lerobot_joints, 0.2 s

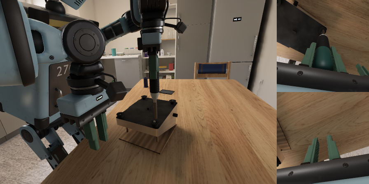R joints 115 67 -98 124 -90 86 -113, 396 -306 216, 0 0 -100, -18 -98 0, 20. L joints 125 -5 -95 67 106 -90 76, 489 -90 319, 0 0 -100, 8 -100 0, 33. Torso joints 460. Base. Camera 566 -530 419, -27 90 -34, 96 27 -7
{"right_j1.pos": 114.6, "right_j2.pos": 67.0, "right_j3.pos": -98.0, "right_j4.pos": 123.8, "right_j5.pos": -90.4, "right_j6.pos": 85.9, "right_j7.pos": -113.0, "right_grip.pos": 18, "left_j1.pos": 124.9, "left_j2.pos": -5.4, "left_j3.pos": -95.4, "left_j4.pos": 66.7, "left_j5.pos": 106.2, "left_j6.pos": -90.1, "left_j7.pos": 76.2, "left_grip.pos": 30, "t1.pos": 459.6, "forward.pos": 0.0, "left.pos": 0.0, "turn_left.pos": 0.0}

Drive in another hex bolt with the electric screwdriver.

{"right_j1.pos": 114.6, "right_j2.pos": 67.0, "right_j3.pos": -98.0, "right_j4.pos": 123.8, "right_j5.pos": -90.4, "right_j6.pos": 85.8, "right_j7.pos": -113.0, "right_grip.pos": 18, "left_j1.pos": 124.6, "left_j2.pos": -5.1, "left_j3.pos": -95.5, "left_j4.pos": 67.7, "left_j5.pos": 106.0, "left_j6.pos": -89.7, "left_j7.pos": 76.8, "left_grip.pos": 21, "t1.pos": 459.7, "forward.pos": 0.0, "left.pos": 0.2, "turn_left.pos": 0.0}
